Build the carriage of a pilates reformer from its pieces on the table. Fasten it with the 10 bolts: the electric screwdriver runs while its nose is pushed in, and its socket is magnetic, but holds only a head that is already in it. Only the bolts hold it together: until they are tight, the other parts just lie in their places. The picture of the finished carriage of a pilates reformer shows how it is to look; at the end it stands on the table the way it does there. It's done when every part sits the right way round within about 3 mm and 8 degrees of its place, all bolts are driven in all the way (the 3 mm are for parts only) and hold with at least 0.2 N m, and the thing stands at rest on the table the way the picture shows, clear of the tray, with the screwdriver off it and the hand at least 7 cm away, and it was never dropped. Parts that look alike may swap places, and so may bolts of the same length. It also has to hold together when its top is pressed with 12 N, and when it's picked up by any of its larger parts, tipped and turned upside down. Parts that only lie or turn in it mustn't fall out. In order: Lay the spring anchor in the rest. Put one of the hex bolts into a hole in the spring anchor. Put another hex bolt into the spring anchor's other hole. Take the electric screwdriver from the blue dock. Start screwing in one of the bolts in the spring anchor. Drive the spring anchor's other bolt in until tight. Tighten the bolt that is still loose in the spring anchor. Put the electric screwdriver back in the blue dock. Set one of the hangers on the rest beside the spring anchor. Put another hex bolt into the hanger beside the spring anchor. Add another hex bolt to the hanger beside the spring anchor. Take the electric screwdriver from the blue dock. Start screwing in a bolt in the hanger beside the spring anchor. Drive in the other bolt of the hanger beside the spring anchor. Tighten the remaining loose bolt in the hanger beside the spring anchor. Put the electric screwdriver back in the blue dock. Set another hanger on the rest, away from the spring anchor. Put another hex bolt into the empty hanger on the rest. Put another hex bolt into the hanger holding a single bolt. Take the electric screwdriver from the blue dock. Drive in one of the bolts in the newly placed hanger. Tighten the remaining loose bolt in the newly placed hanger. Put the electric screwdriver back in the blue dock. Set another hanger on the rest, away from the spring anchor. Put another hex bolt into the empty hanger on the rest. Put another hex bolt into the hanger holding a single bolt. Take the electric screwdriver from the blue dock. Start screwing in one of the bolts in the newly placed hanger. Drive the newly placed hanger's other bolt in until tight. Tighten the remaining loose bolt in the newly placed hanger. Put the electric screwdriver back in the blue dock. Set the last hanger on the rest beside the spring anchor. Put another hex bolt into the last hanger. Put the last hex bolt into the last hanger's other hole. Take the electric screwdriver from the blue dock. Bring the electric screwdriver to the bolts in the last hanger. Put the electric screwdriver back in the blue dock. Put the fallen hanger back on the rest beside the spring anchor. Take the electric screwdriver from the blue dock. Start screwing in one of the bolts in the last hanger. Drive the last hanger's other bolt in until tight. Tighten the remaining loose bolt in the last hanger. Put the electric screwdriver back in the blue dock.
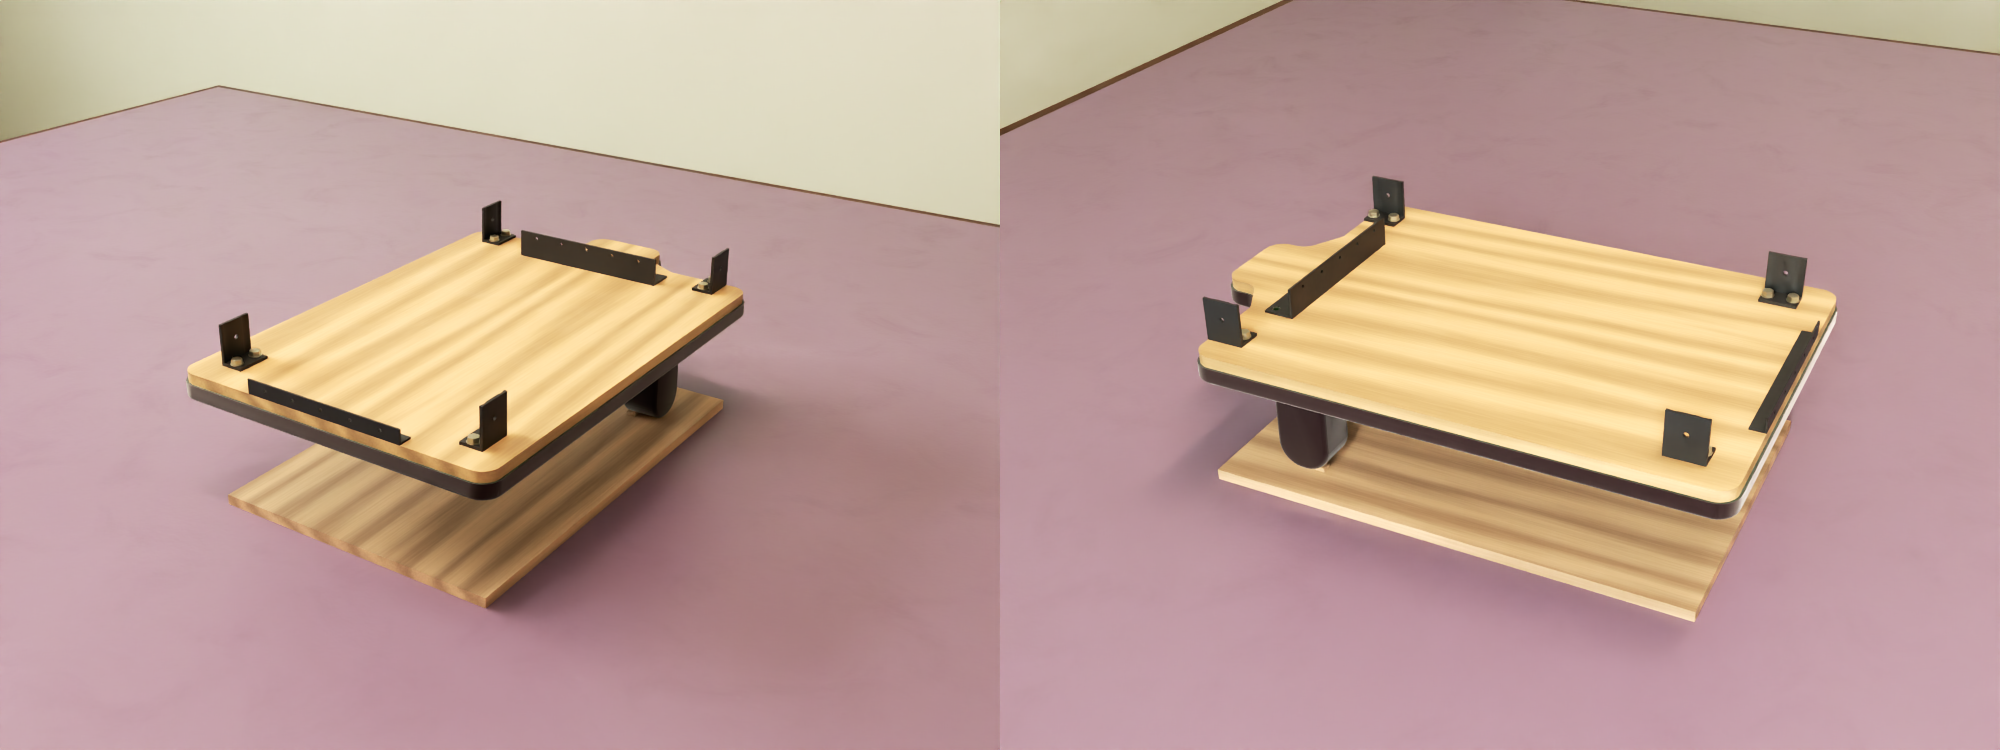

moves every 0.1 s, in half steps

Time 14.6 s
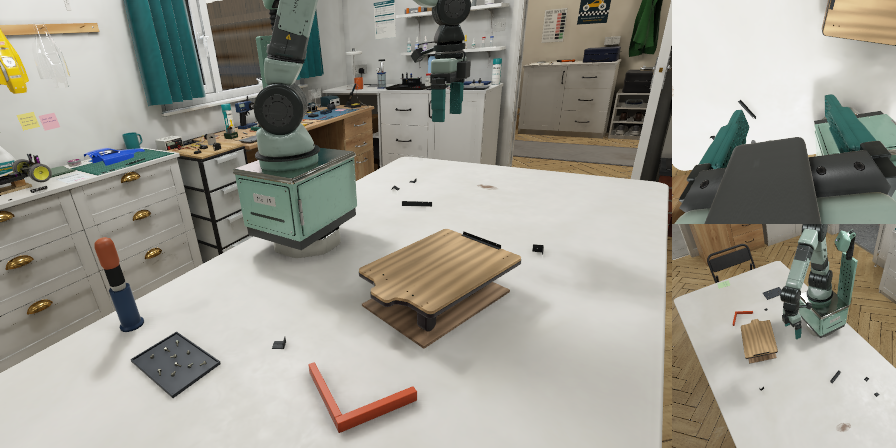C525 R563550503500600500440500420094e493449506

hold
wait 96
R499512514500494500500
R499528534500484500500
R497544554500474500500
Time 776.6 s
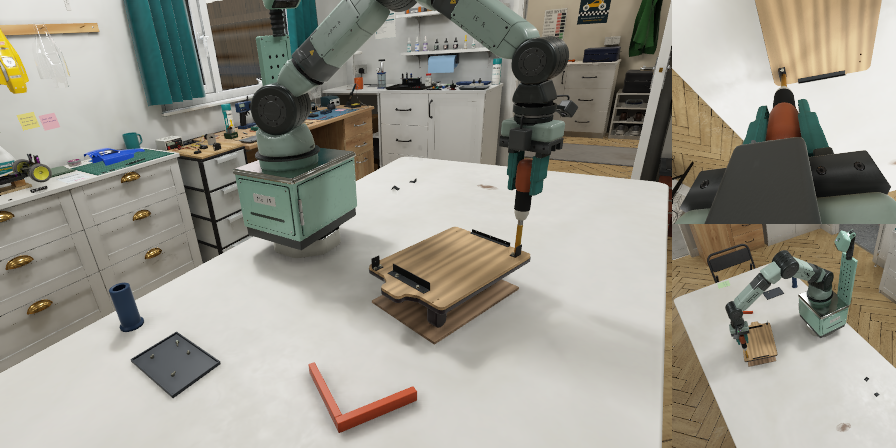C525 R584575438500600501442499581034e530477484

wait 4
R500502500
R500510500
R500514500
R500512500
R500506500
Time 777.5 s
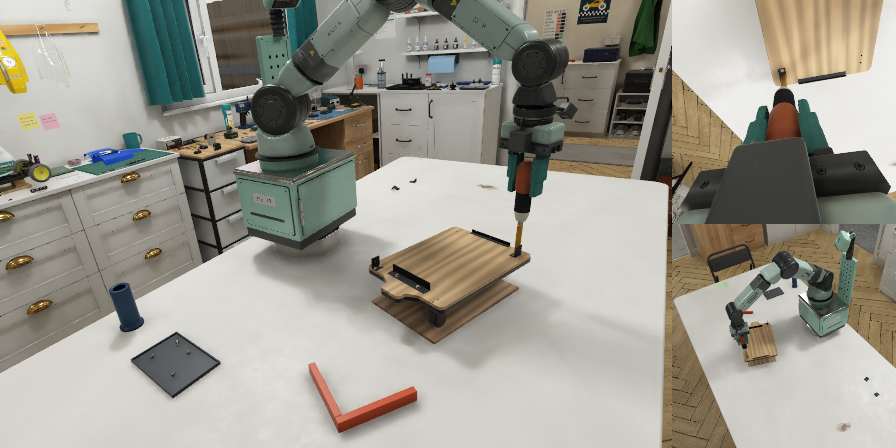C525 R584576438500600501441499581034e530477484

R500496500
R500492500
hold
hold
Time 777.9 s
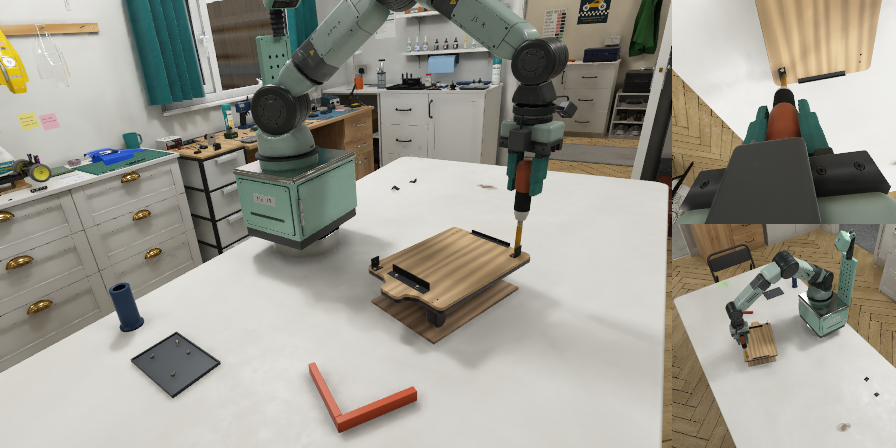C525 R584575438500600501442499581034e530477484

hold
hold
hold
hold
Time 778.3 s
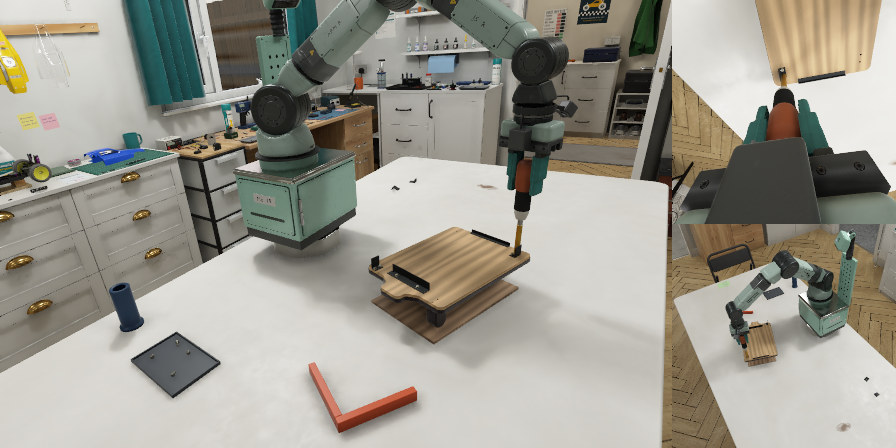C525 R584575438500600501442499581034e530477484

hold
hold
hold
hold
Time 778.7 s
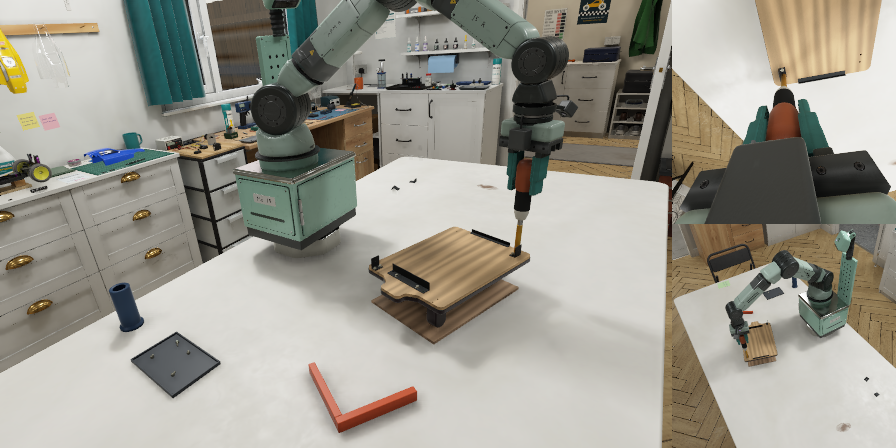C525 R584575438500600501442499581034e530477484

hold
hold
hold
hold
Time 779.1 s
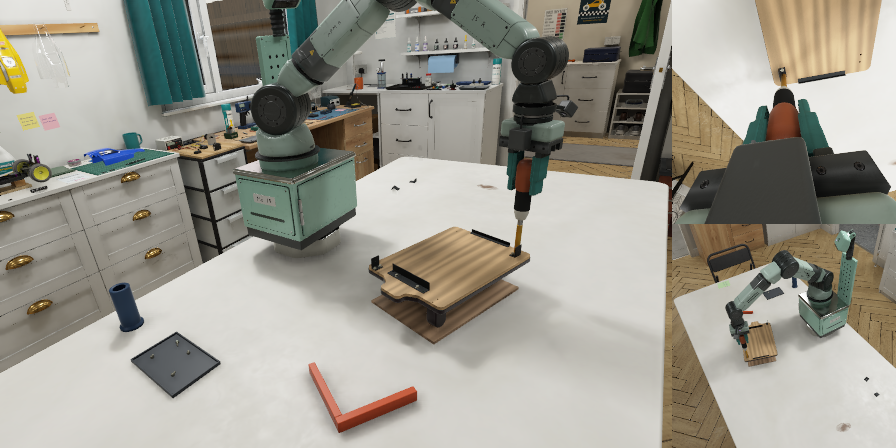C525 R584575438500600501442499581034e530477484

hold
hold
hold
hold
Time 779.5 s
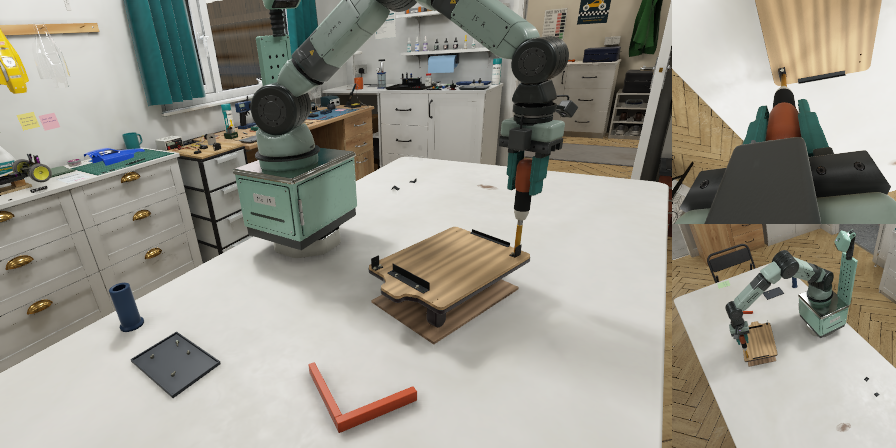C525 R584575438500600501442499581034e530477484

R500498500
hold
R500496500
R500496500500498500500
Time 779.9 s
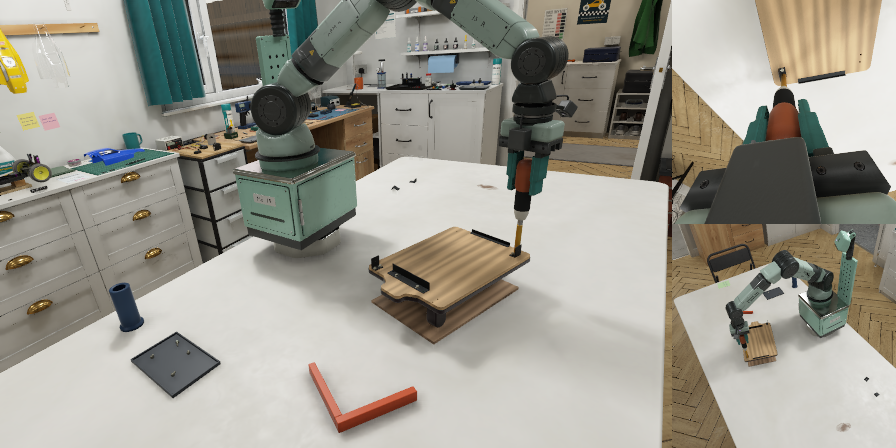C525 R584575438500600501442500581034e530476484

R500494500500496500500
R500494500500496500500
hold
R500496500500502500500
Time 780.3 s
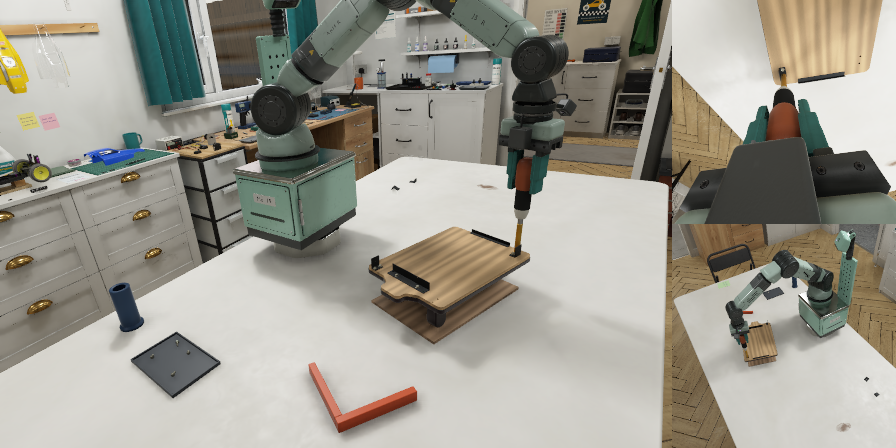C525 R584574438500600501440500580034e530476484

R500498500500504500500
R500498500500504500500
hold
hold
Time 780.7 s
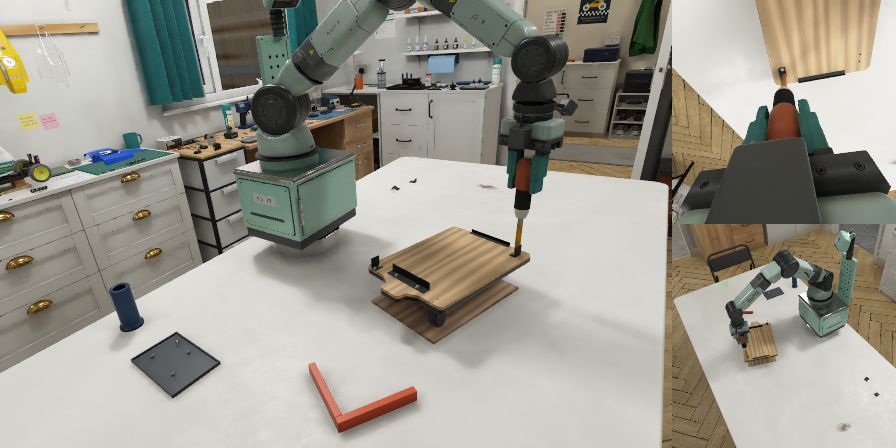C525 R584574438500600501442500581034e530476484

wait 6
R500496500
R498488500
R496480498
R478482494
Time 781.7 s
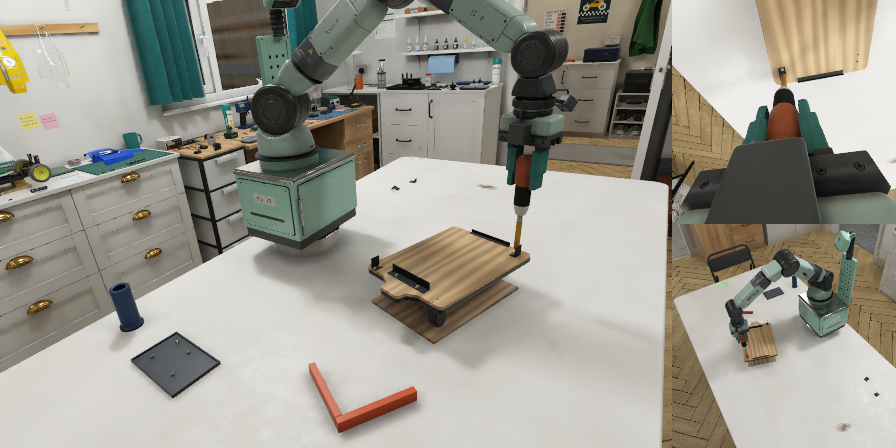C525 R583572437500600500442500581034e529475484

R463492490
R467498491
hold
hold
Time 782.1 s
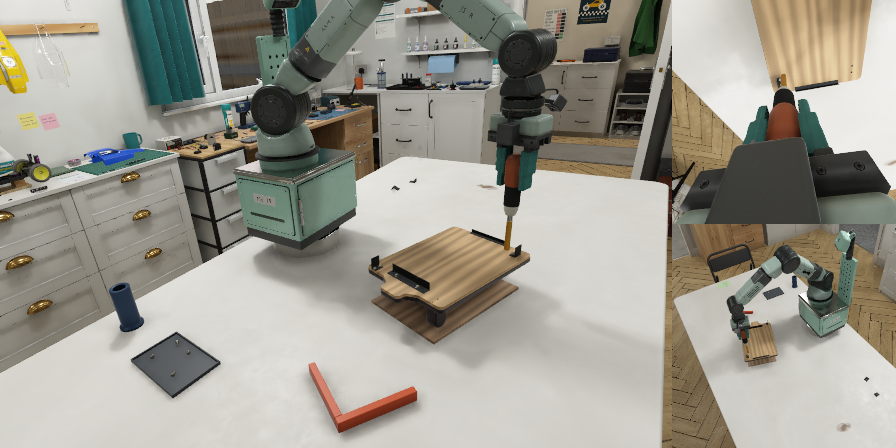C525 R578572436500600501442500581034e526472484

hold
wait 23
R506500499
R514502499
R516502500
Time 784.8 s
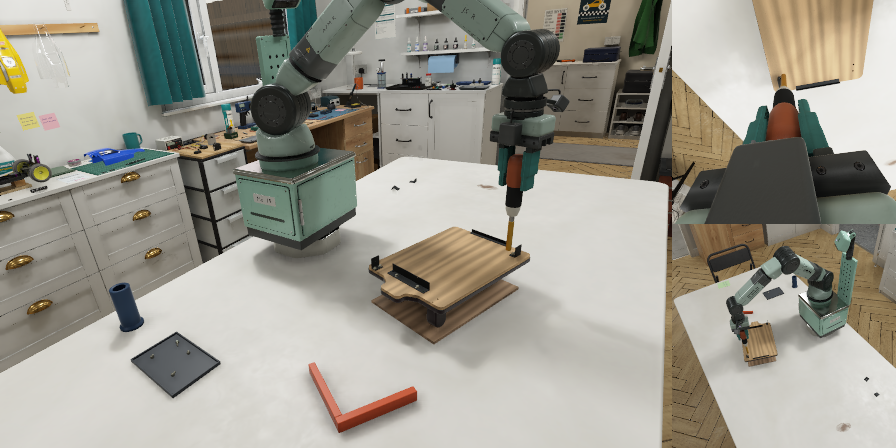C525 R579572436500600501442499581034e527473484

R514502499
R506504499
R502506500
R500504500
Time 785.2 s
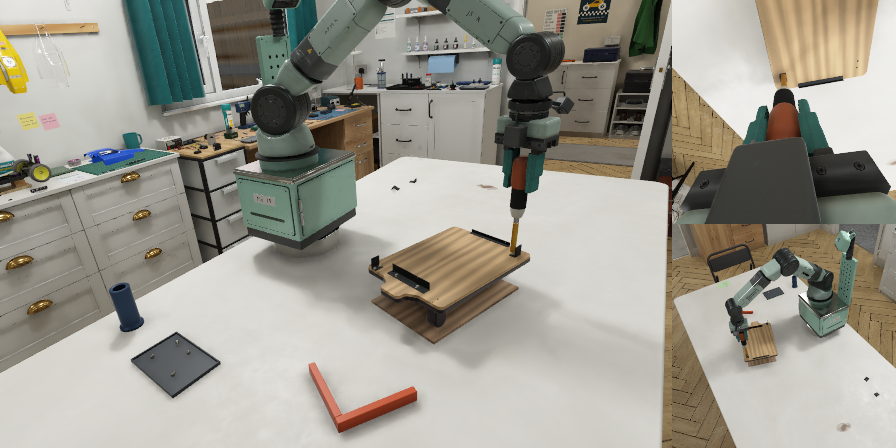C525 R581573436500600501442500581034e528475484

R500502500
R500502498
R500506500
R500508500
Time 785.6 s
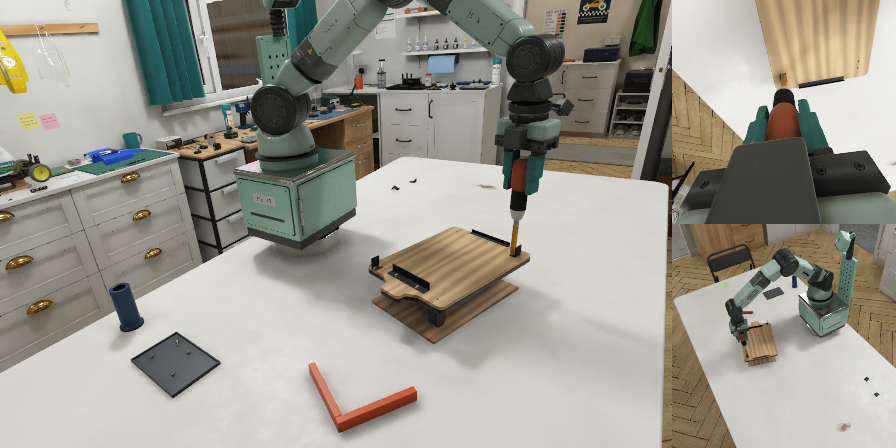C525 R581574436500600501442500581034e528475483

R500512500
hold
hold
R500502500
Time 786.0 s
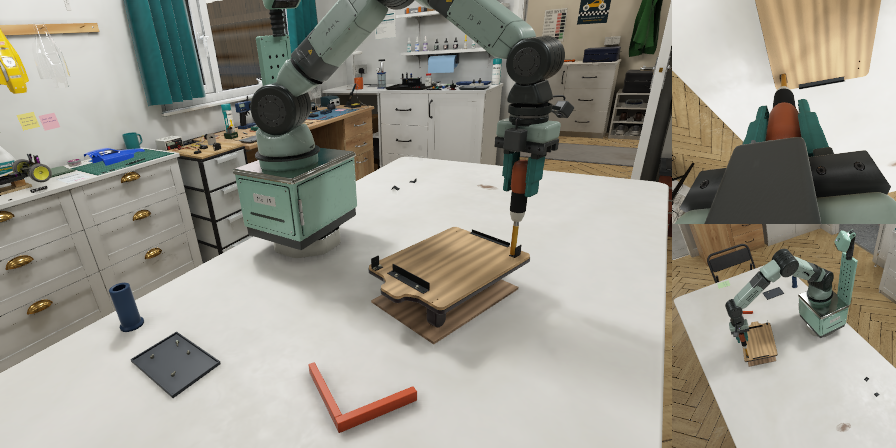C525 R581575436500600501442499581034e529475483

R500498500
R500496500
hold
R500498500
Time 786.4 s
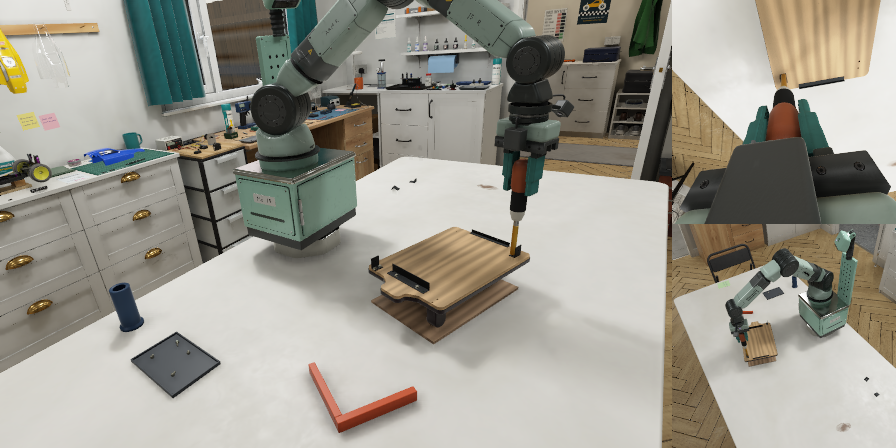C525 R581574436500600501442499581034e529475483

hold
hold
hold
hold
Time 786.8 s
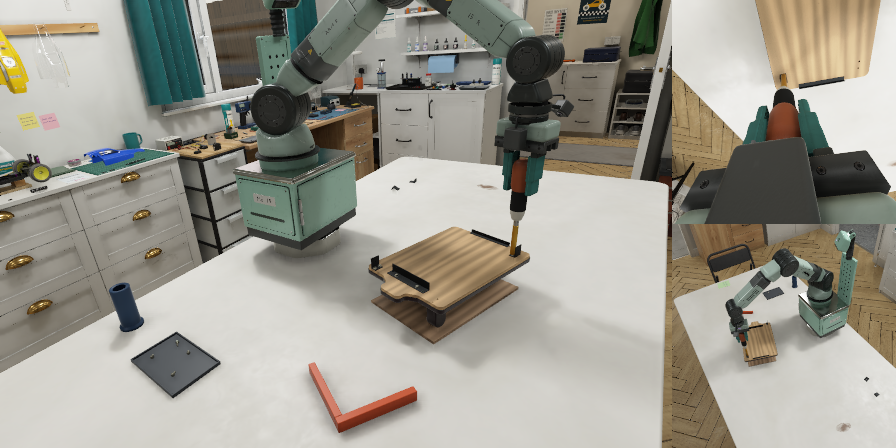C525 R581574436500600501442499581034e529475483

hold
hold
R500500500
R500506500
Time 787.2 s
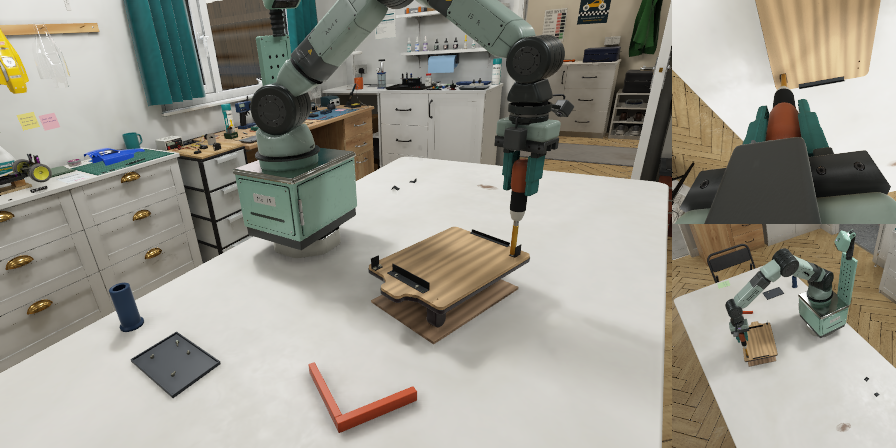C525 R581574436500600501442499581034e529475483

R500514500
R500514500
hold
hold
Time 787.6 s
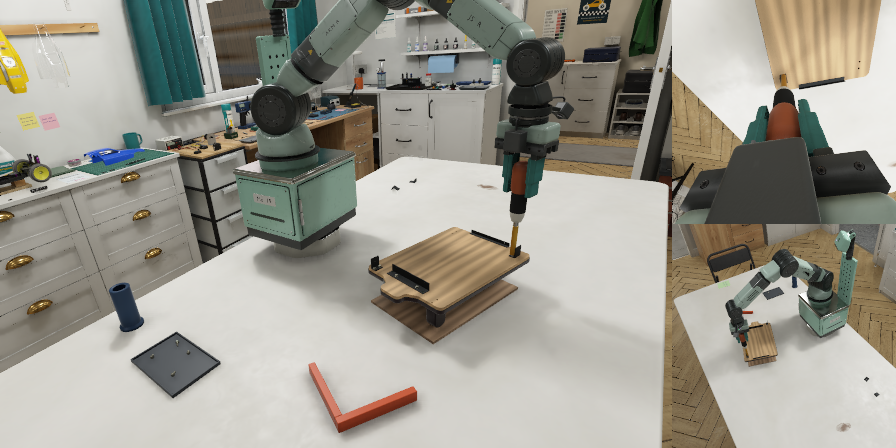C525 R581575436500600501442499581034e529476483

hold
hold
hold
R500498500
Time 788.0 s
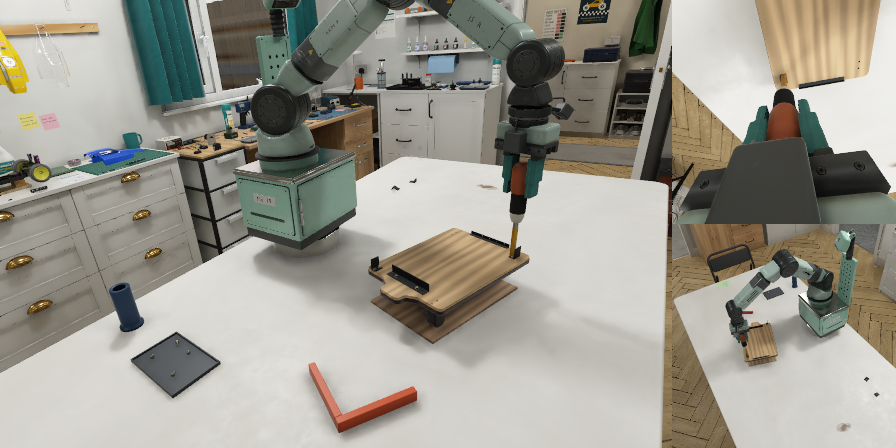C525 R581575436500600501442499581034e529476483

R500490500
hold
R502494500
hold
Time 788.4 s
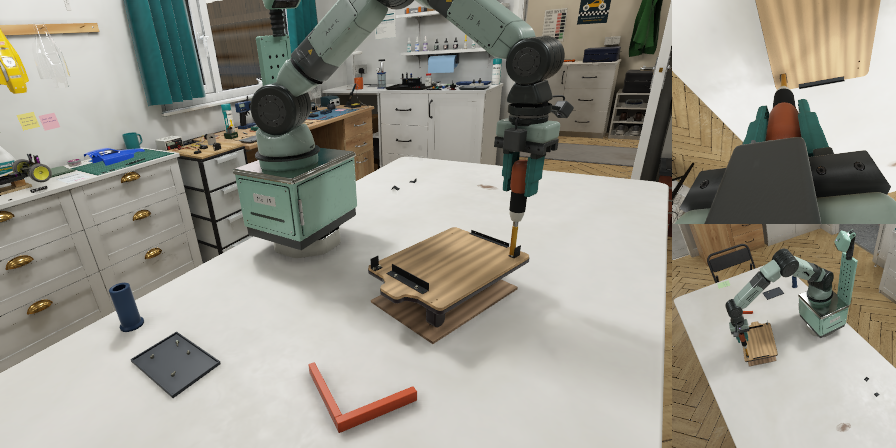C525 R581575436500600501442499581034e529475483

hold
hold
hold
hold
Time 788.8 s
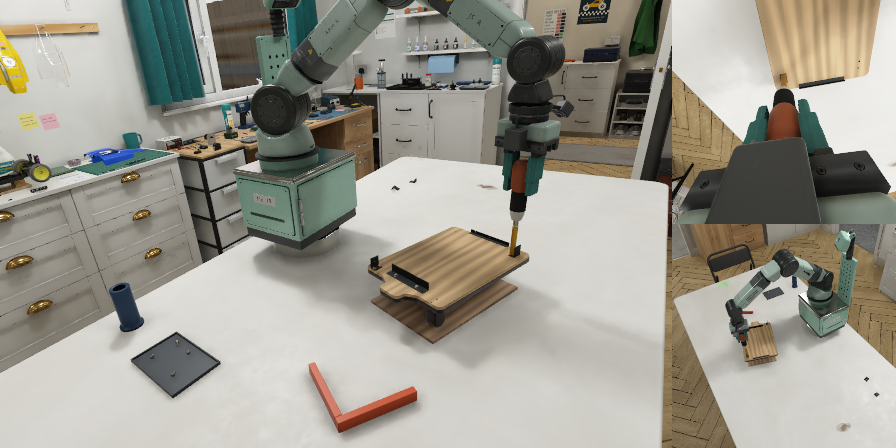C525 R581574436499600501442499581034e529475483

hold
hold
hold
hold
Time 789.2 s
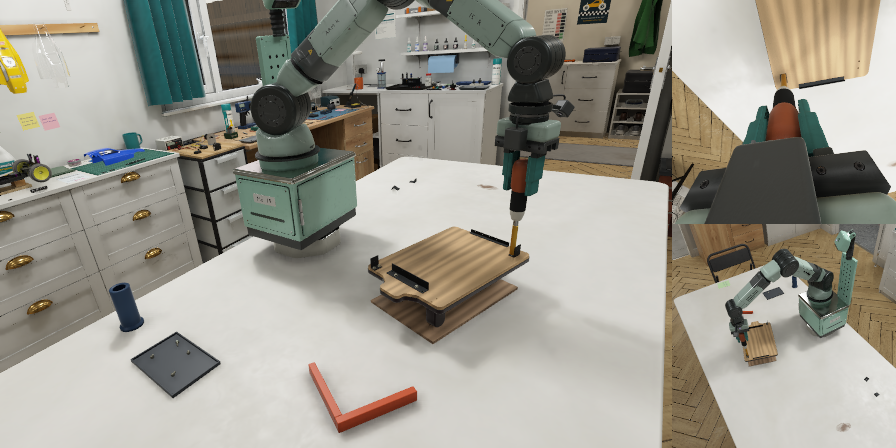C525 R581574436499600501442499581034e529475483

hold
hold
hold
hold
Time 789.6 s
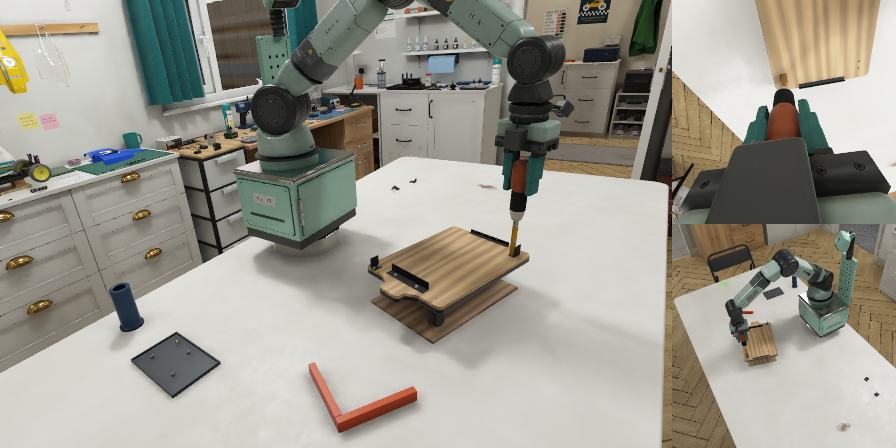C525 R581574436499600501442499581034e529475483

hold
hold
hold
hold
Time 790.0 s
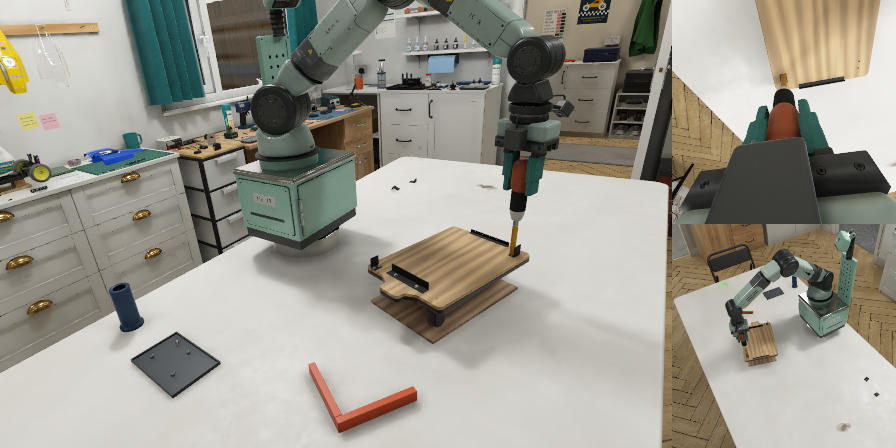C525 R581574436499600501442499581034e529475483

hold
R500504500
R498512500
R498514500
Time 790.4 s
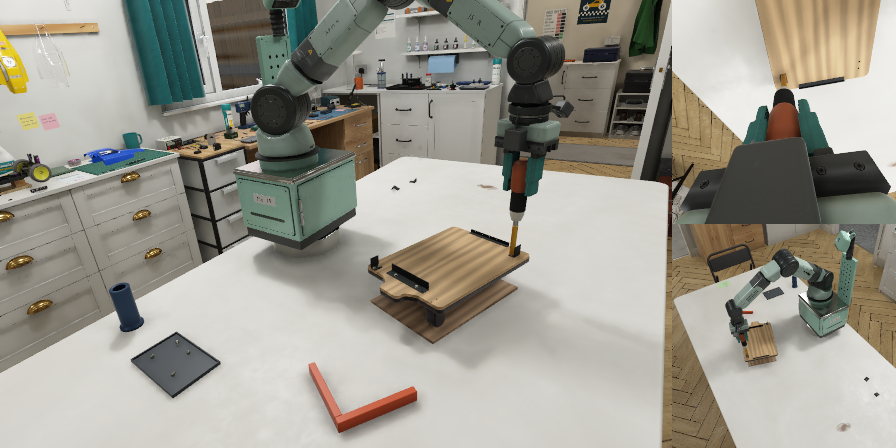C525 R581574436499600501442499581034e529476483

hold
R500510500
hold
hold
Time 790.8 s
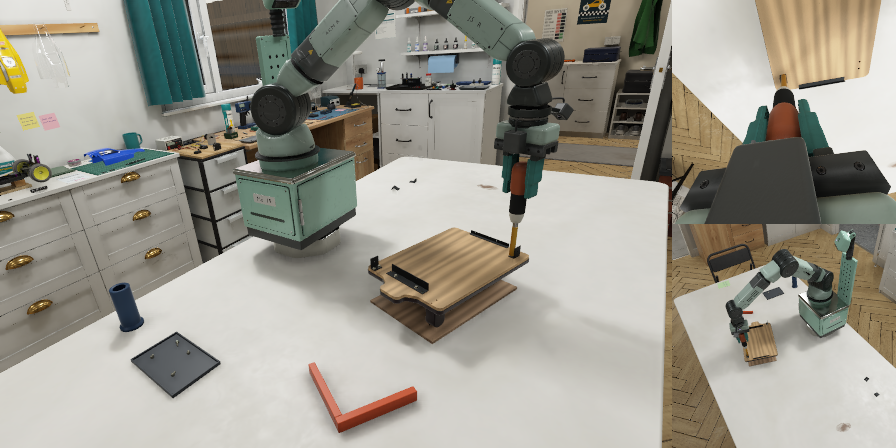C525 R581576436499600501442499581034e529476483

hold
R500500500
R500492500
R500490500
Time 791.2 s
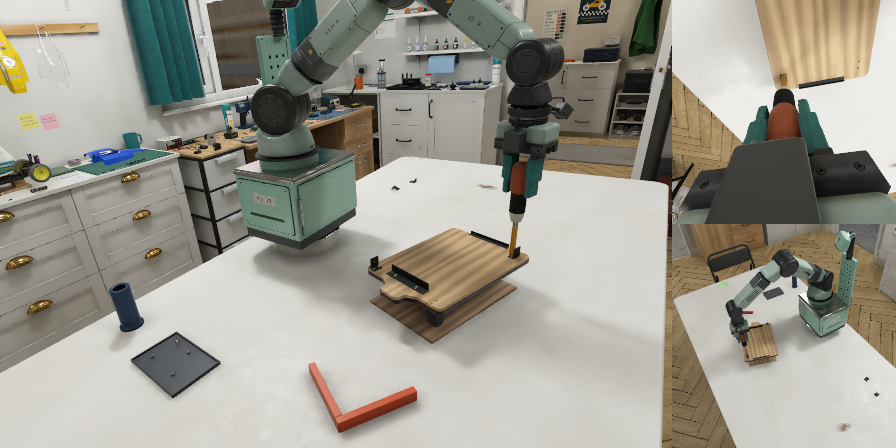C525 R581575436500600501442499581034e529476483

hold
R500494500
hold
hold
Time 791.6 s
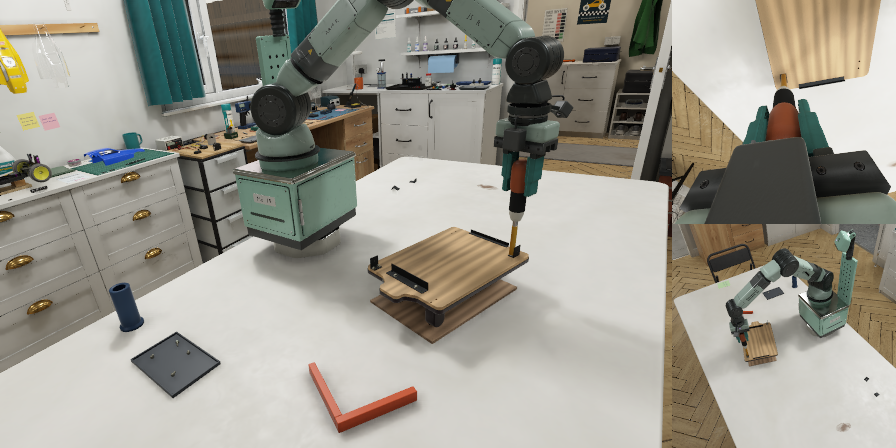C525 R580575436500600501442499581034e529475483

hold
hold
hold
hold
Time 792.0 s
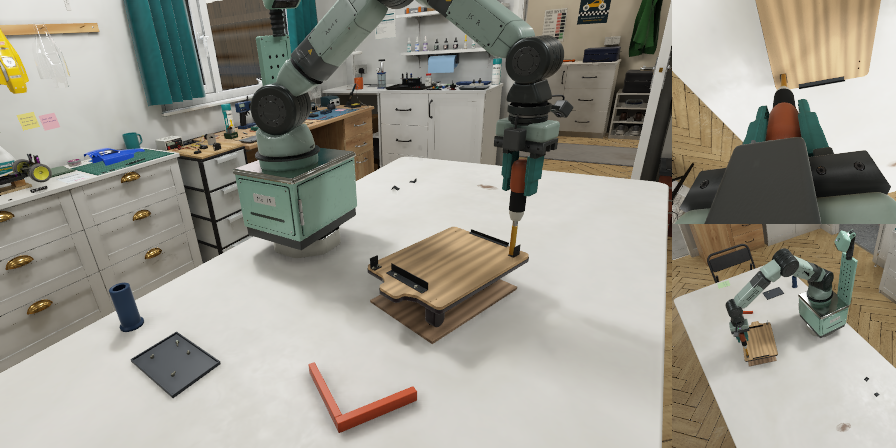C525 R580574436500600501442499581034e529475483

hold
hold
Re503502506
hold
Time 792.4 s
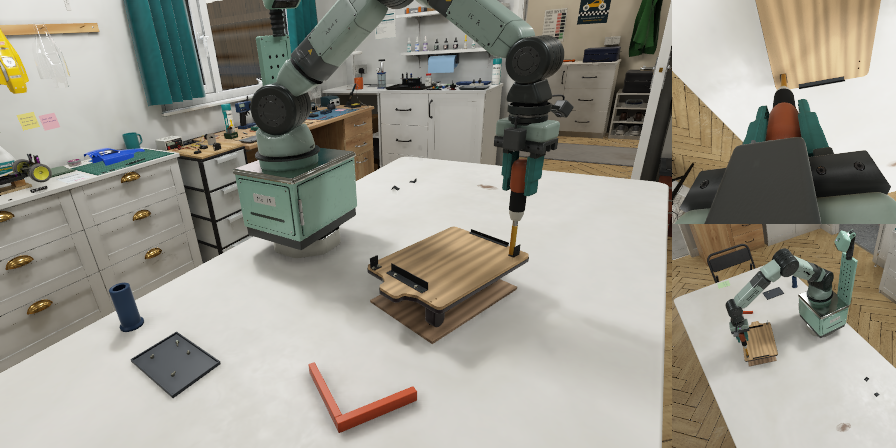C525 R580574436500600501442499581034e529475484

hold
hold
hold
hold
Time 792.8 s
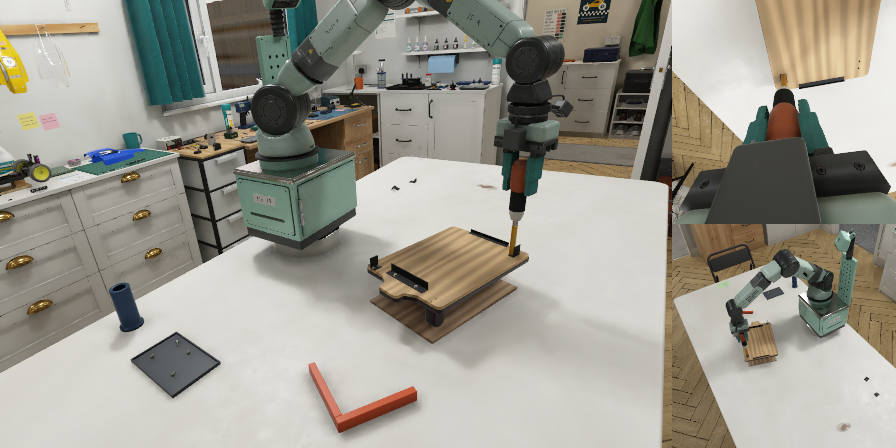C525 R581574436499600501442499581034e529475484

hold
hold
hold
hold
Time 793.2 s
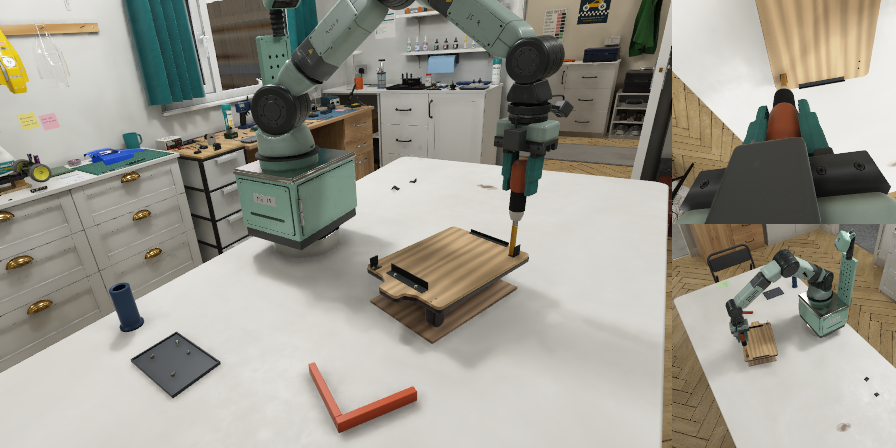C525 R581574436499600501442499581034e529475484

hold
R500506500
R498514500
R498516500
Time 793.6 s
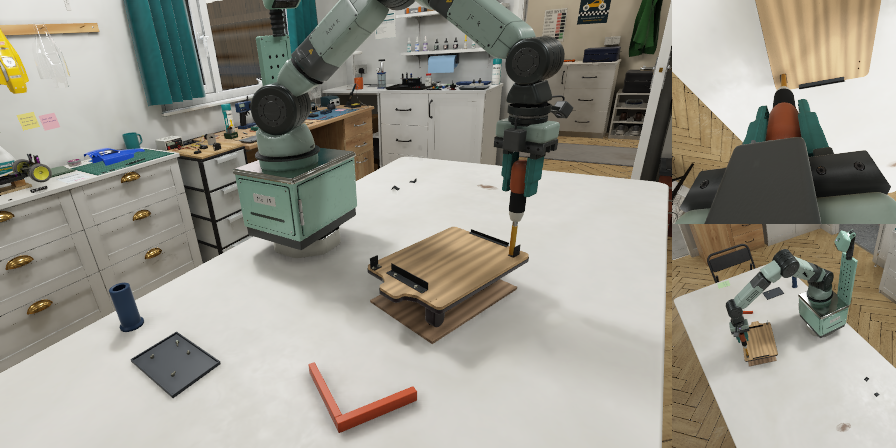C525 R580575436500600501442499581034e529476484

hold
hold
hold
R500508500
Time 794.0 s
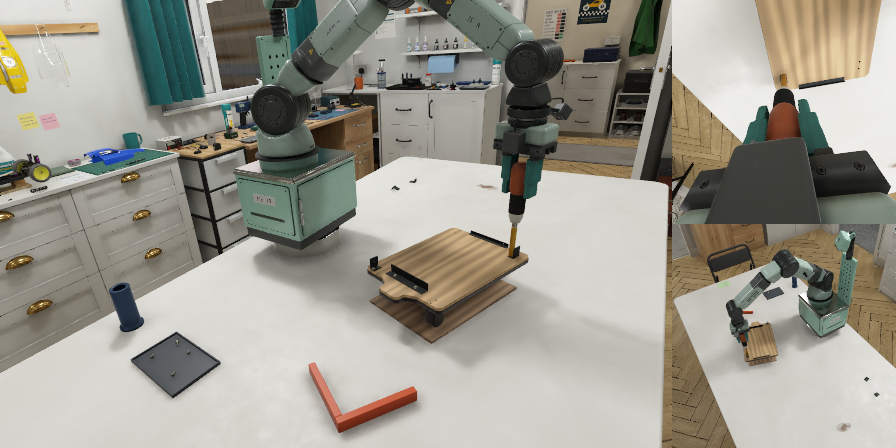C525 R580576436500600501442499581034e530476484

hold
R500500500
R500490500
R500490500
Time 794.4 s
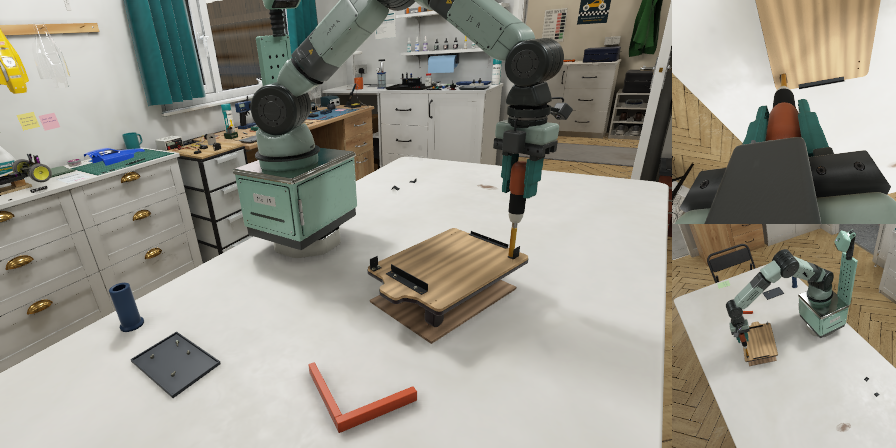C525 R580575436500600501442499581034e529476484

hold
hold
R500496500
hold
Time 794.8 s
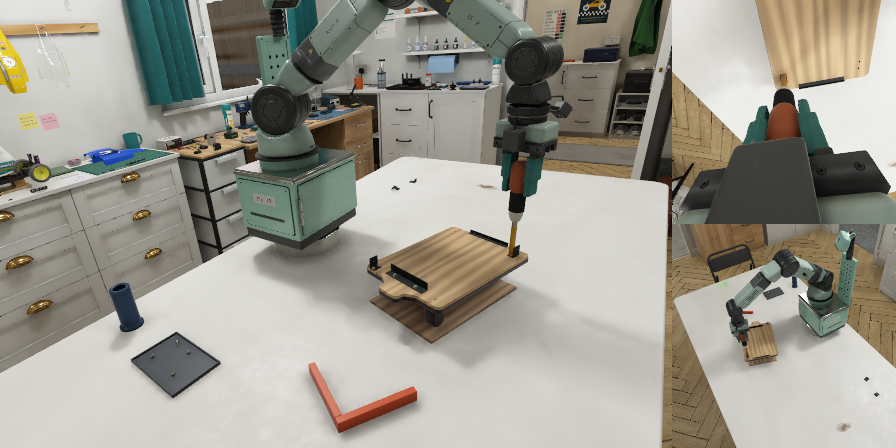C525 R580575436500600501442499581034e529475484

hold
hold
hold
hold
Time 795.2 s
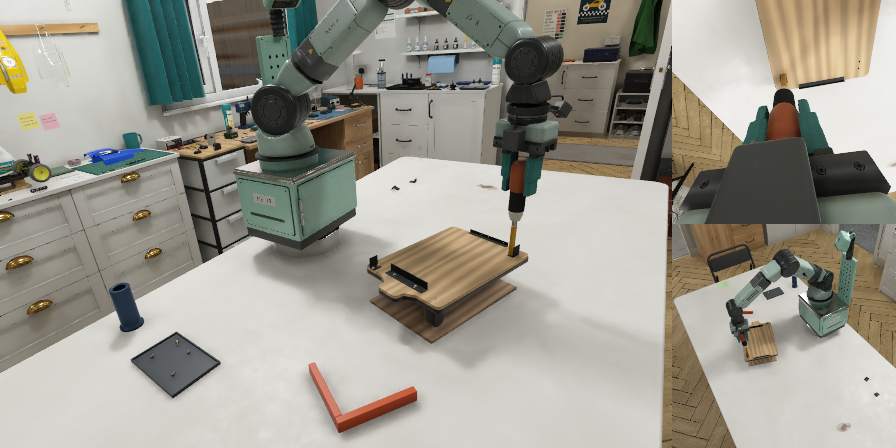C525 R580575436500600501442499581034e529475484

hold
hold
hold
hold
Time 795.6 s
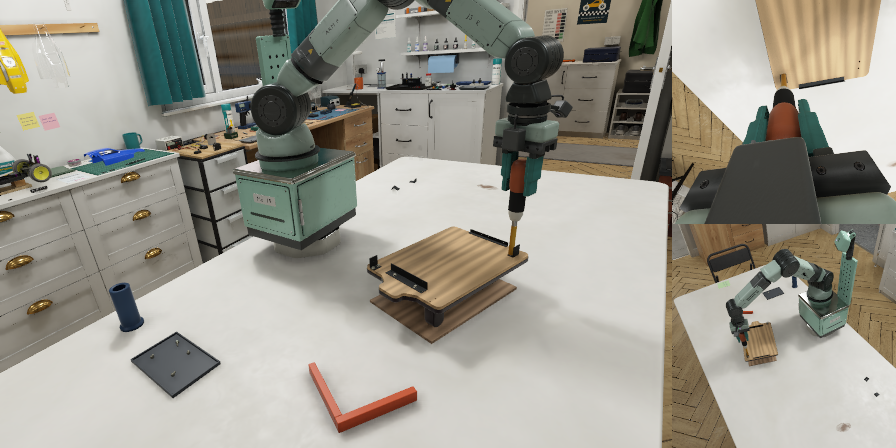C525 R580574436500600501442499581034e529475484

hold
hold
hold
hold
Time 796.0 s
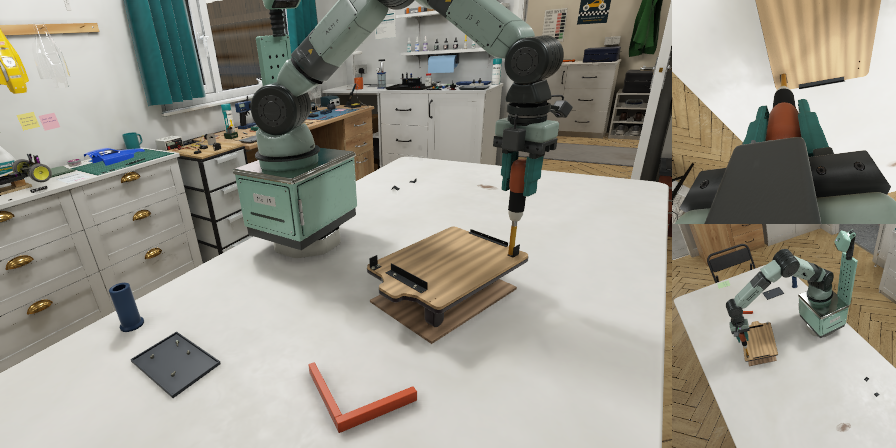C525 R580574436500600501442499581034e529475484

hold
hold
hold
hold
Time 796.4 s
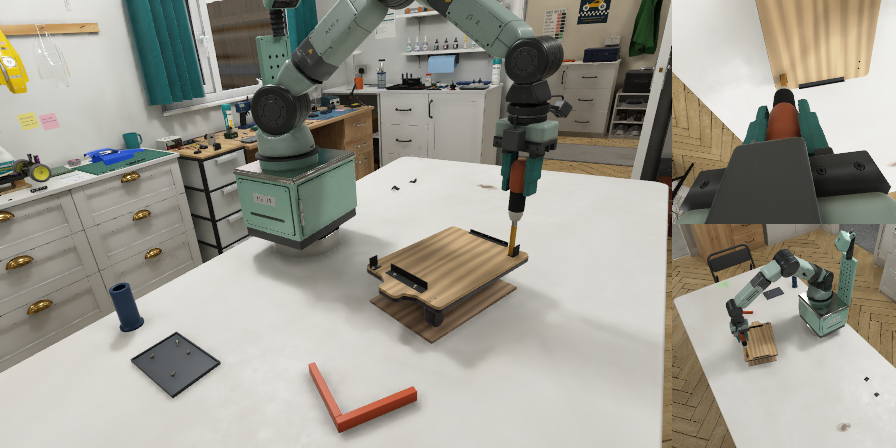C525 R580574436500600501442499581034e529475484

R500500500
R500508500
R500514500
R500516500
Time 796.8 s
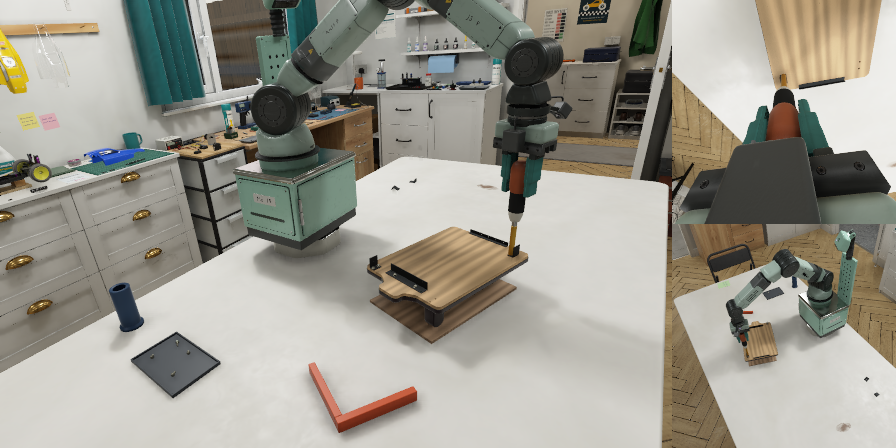C525 R580575436500600501442499581034e529476484

hold
hold
hold
hold
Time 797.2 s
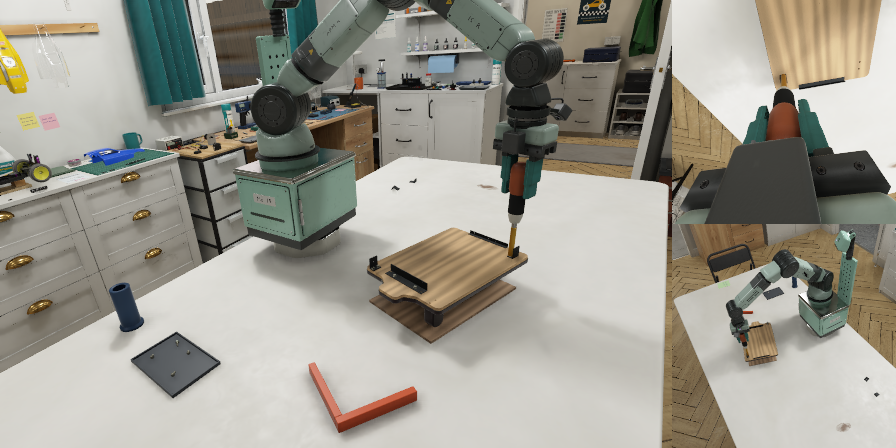C525 R580576436499600501442499581034e530476484

hold
R500498500
R500490500
R500492500
